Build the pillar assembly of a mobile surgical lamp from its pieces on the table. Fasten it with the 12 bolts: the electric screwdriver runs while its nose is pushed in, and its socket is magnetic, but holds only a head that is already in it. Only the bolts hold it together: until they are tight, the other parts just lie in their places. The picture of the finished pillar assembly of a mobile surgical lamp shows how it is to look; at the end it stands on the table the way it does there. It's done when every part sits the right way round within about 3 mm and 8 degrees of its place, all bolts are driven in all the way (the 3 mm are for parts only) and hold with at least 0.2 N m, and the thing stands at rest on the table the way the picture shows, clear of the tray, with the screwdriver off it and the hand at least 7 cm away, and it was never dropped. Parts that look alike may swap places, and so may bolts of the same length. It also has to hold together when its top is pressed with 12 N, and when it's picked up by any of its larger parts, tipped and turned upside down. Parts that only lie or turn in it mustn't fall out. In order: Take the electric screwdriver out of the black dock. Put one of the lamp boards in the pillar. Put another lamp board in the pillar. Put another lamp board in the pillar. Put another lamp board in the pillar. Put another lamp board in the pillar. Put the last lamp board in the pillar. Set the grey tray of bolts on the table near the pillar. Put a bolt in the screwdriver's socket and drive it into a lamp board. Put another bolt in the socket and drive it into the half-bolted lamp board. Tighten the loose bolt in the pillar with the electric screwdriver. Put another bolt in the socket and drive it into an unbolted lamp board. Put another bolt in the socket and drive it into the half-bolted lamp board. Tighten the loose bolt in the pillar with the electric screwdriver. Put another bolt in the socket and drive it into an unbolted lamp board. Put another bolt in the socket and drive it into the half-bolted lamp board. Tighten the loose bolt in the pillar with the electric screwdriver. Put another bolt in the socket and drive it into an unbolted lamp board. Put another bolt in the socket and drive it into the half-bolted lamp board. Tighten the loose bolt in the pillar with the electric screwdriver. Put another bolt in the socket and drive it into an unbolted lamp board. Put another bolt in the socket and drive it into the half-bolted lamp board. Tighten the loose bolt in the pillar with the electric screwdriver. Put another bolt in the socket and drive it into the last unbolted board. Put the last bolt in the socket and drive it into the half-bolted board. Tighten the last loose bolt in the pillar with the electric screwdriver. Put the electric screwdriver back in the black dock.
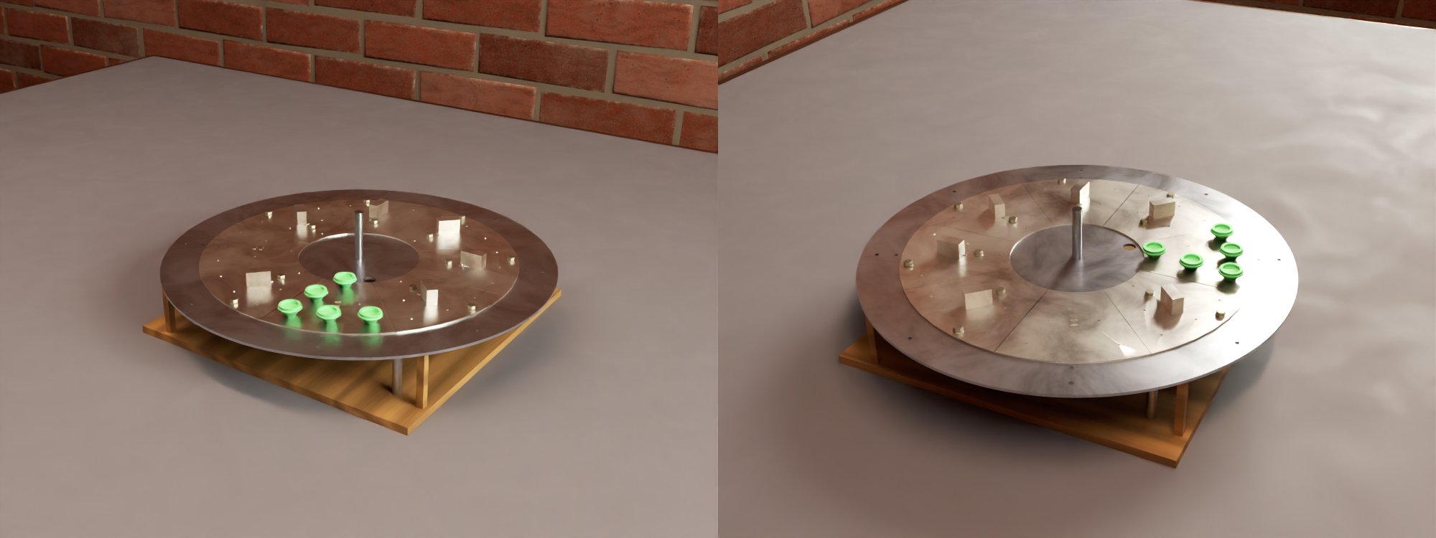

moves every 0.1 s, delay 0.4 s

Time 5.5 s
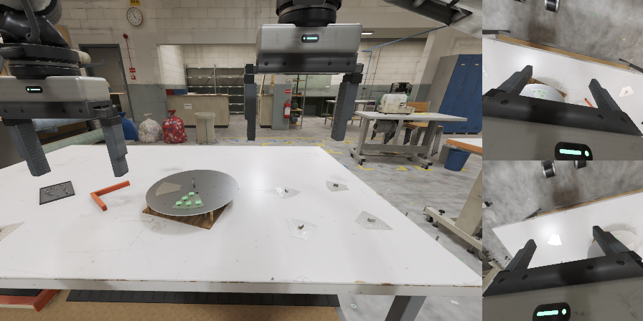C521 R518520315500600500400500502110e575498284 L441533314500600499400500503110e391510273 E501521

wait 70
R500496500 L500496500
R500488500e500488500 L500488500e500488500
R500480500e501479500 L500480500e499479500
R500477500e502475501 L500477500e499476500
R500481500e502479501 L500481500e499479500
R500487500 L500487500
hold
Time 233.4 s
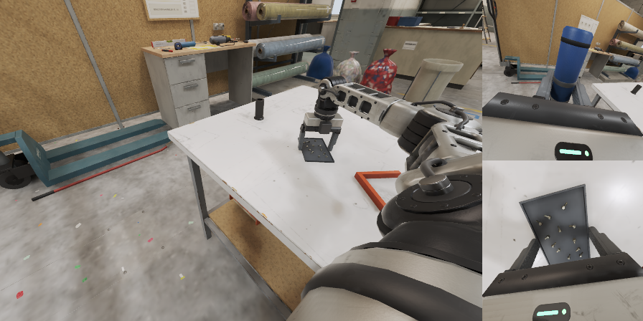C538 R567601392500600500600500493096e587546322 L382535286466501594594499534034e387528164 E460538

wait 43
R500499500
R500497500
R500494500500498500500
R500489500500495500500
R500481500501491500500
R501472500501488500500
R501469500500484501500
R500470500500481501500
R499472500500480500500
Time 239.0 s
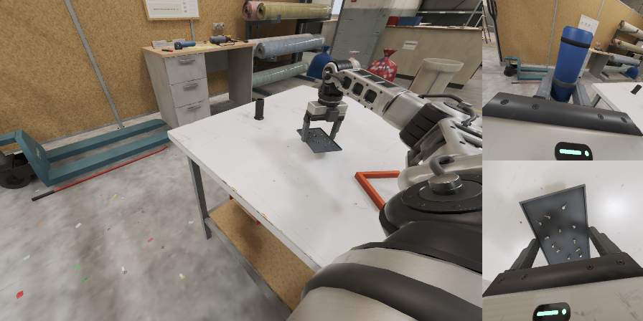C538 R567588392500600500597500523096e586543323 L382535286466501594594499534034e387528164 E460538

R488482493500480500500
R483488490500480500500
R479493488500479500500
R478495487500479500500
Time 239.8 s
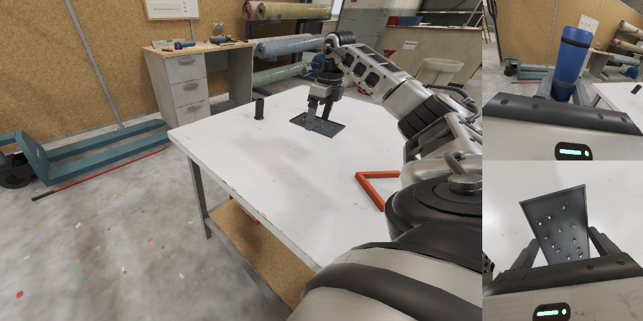C538 R559574387500600500566500575096e586541324 L382535286466501594594499534034e387528164 E460538

R476496486500480501500
R476496486500479500500
R476496486500479500500
R476495486500480500500
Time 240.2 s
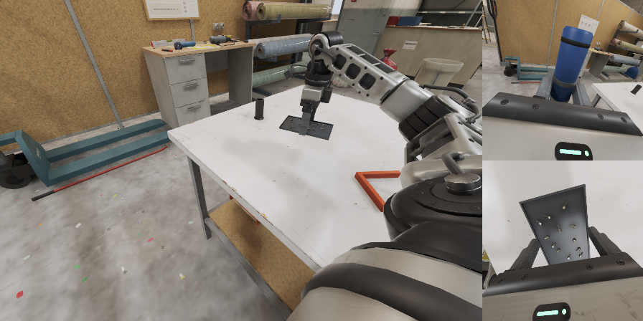C538 R549574381501600500541500591096e586541323 L382535286466501594594499534034e387528164 E460538

R476495487500480500500
R477495487500480500500
R477496487500480500500e492500505
R476496486500479500500
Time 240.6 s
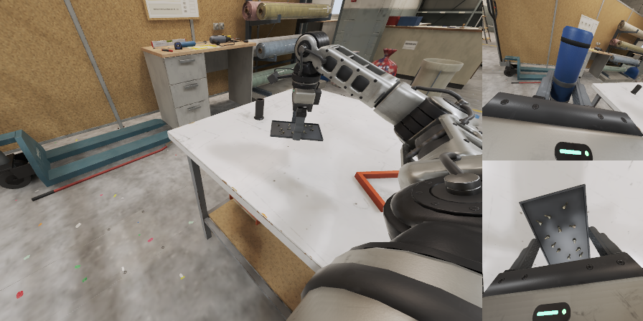C538 R539574376500600500511500599096e583543325 L382535286466501594594499534034e387528164 E460538

R476497486500479500500e492498506
R476497486499480500500
R478495487500480501500e490497506
R478494488500481501500e491494505
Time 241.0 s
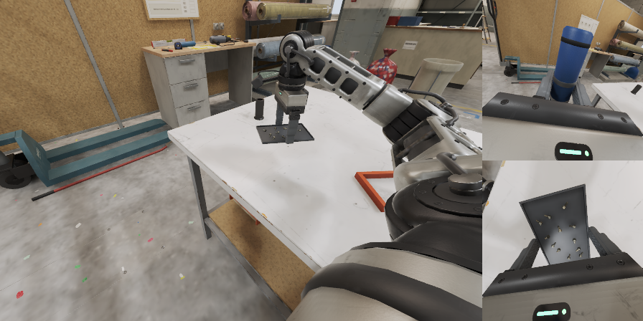C538 R529573371500600500481500598096e580544327 L382536286466501594594499534034e387528164 E460538

R481495490500483500500
R485497492500486500500e492497505
R490497494500491500500
R495496496500495500500
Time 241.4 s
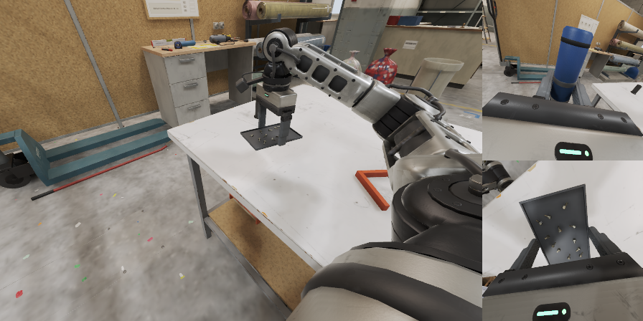C538 R519572365500600500452500588096e576542330 L382535286466501594594499534034e387527164 E460538

R497496498
hold
hold
hold
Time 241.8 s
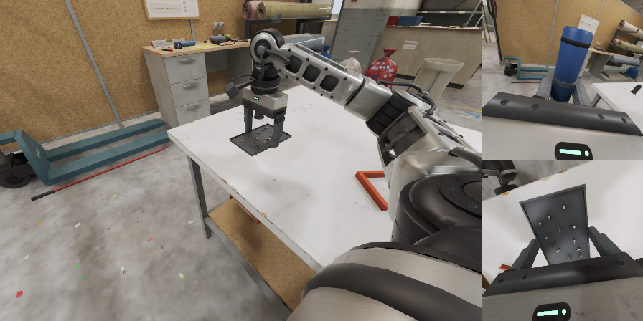C538 R513571362500600500437500578096e573541331 L382534286466501594594499534034e387527164 E460538

hold
B495500498
R502497499 L501499501 B484500495
R507496498500501500500 L504498503500501500500 B471500490
R510495498 L506497505500502500500 B460501486
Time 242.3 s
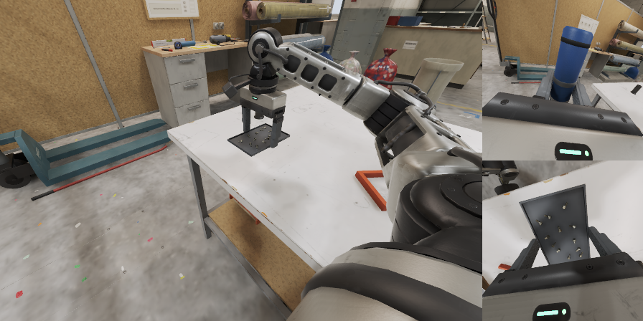C538 R513571362500600500436501577096e573541332 L382534286466501594594499534034e387527164 E460538

R510496499501502501500 L506498507500502500500 B450501483
R509497499 L504499506 B443501481
R508496499500502500500 L505499504501501500500 B437501479
R507496499 L504499504 B434501477
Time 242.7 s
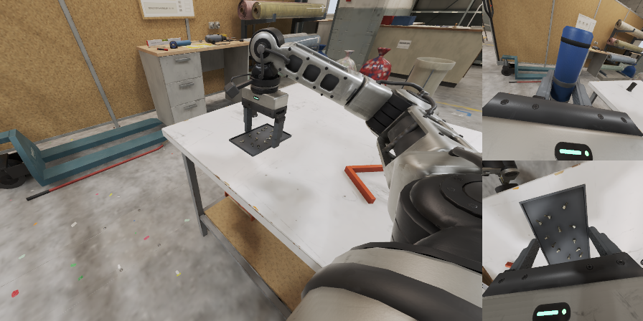C538 R515571362501600499437501578096e575541331 L383534288467501595595499533034e387527165 E460538

R504496499 L502500503500501500500 B434501477
R503497499 L502499501 B436501478
R499497499 L500499499 B441502479
R497497499 L499499497 B447501481
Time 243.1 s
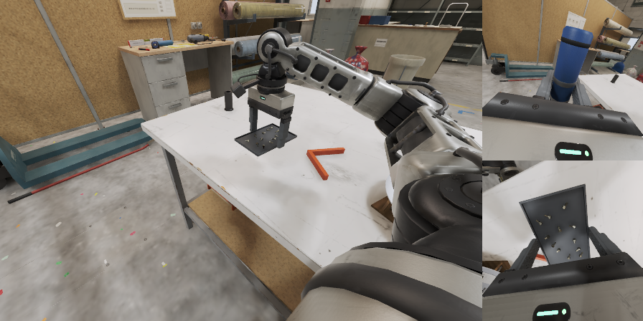C538 R518571362500600500439500579096e577540329 L385534290469501595595499531034e386526168 E460538

R495497500 L497500496 B456501485
R494497501500499500500 L496500495500499500500 B466500489
R492497500500498500500 L495500494500498500500 B477500492
R491497500 L495500493500498500500 B489500496
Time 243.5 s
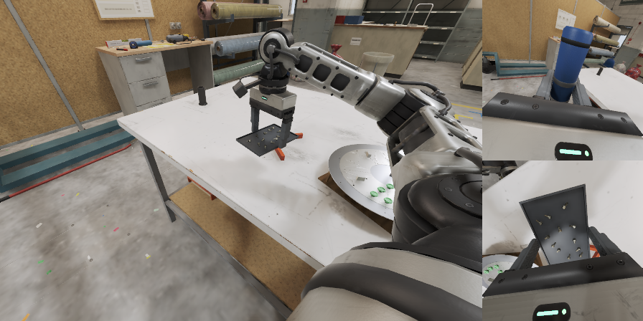C538 R518571362500600500439500579096e577540329 L385534291469501595595499531034e385526168 E460538

R492498501500499500500 L496500494 B498500496
B501500491
R503497499 L501499503 B501500483
R513496498500502500500 L506498509500502500500 B500500475
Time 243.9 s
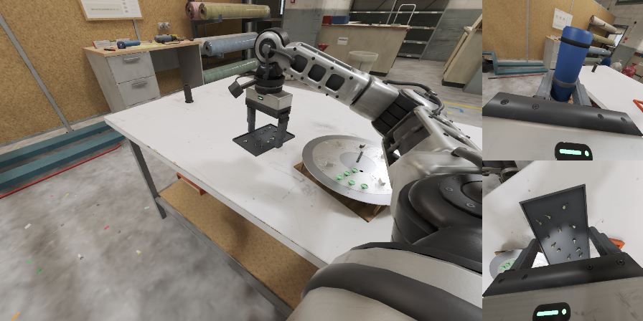C538 R515571362500600500437500578096e575541331 L384534288468501595595499532034e386527166 E460538

R517497499500503500500 L508499513500503500500 B499500468
R517497499500504500500 L509500514500503500500 B499500460
R517496497500504500500 L510499513500503500500 B499500453
R517496497500503500500 L509499513500504500500 B500500447
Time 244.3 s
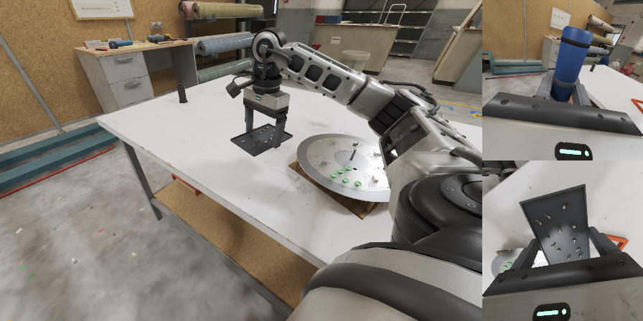C538 R516571362500600500438500578096e576541330 L384534289468501595595499532034e386526167 E460538

R516497498500503500500 L508499512500504500500 B500500442
R514497498500503500500 L508499511 B500500436
R513497497500503500500 L508498510500502501500 B500500431
R513497497 L508498509500503500500 B500500426
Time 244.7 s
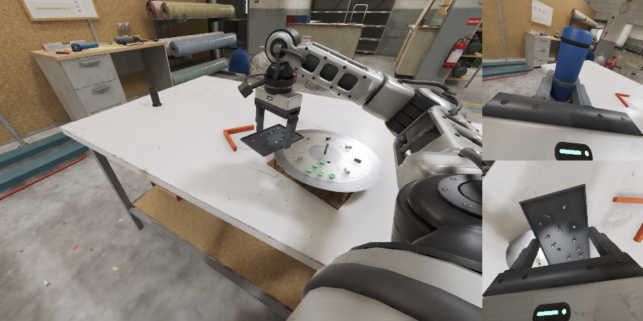C538 R523571361500600500442500581096e582539326 L388534295473501596596499527034e384525173 E460538

R512497498500502500500 L506499508501503500500 B500500423
R510497498500502500500 L506500507501502500500 B500500420
R508497498500502500500 L505500505500501500500 B500500417
R507497498 L504498504500501500500 B500500415
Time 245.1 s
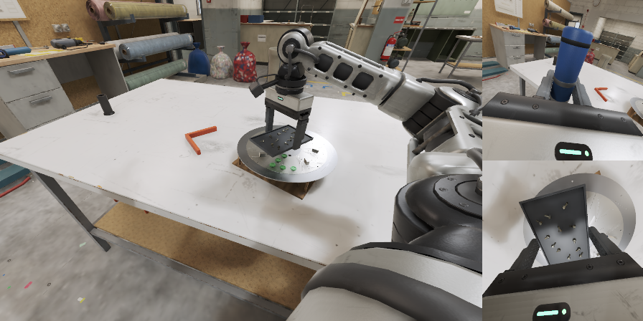C538 R529571360500600500445500584096e587537323 L391534300477501597597499523034e383523178 E460538

R506496498500501499500 L503498503500501500500 B500500415
L502499502500501500500 B500500415
R500497499501501500500 B500500416
R500497500 L500499498 B500500417
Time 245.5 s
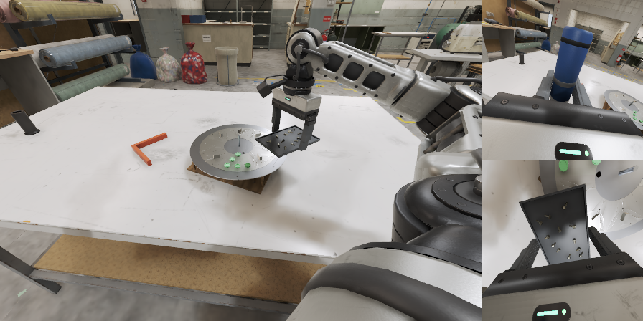C538 R533571360500600499447500585096e590536320 L393534303479501598598499521034e382523181 E460538

R499497500500500500500 L499499497 B500500419
R497496500500499500500 L498499496500499500500 B500500421
R495496500 L497499495 B500500425
R493497500500498500500 L497499494500499500500 B500500429
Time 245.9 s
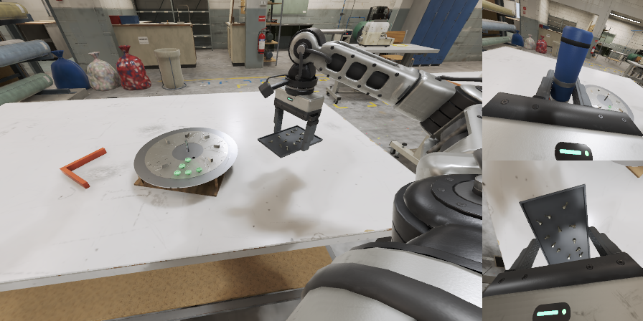C538 R533571359500600500448500586096e591536320 L393534303480501598598499520034e382523181 E460538

R491497501500498500500 L495499492500498500500 B500500434
R490497501500498500500 L494499491 B500500439
R489496501500498500500 L493499490500498500500 B500500445
R488496501500497500500 L493500489500497500500 B500500452
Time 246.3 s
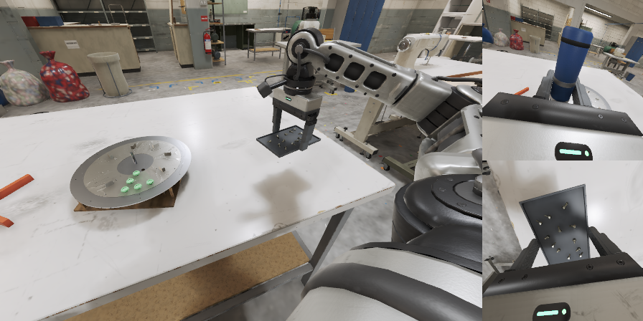C538 R531571360500600500447500585096e589537321 L392534302479501598598499521034e383523180 E460538

R486497502500497500500 L493499488501497500500 B500500458
R485497502500497500500 L492499487501497500500 B500500465
R484497501500497500500 L491499486500497500500 B500500472
R484497501501497500500 L491500485500497500500 B500500480
